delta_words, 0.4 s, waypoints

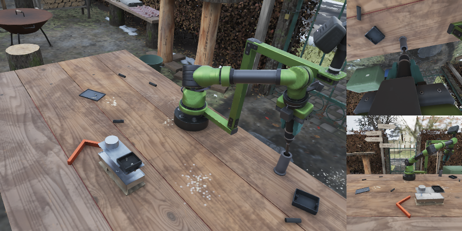R 429 512 721, 29 93 23, -61 -1 79, 33. Camera 756, 4 56 82, 100 -7 0

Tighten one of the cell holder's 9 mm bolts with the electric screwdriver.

R left 3 up 8 near 2 tipright 1 close 10
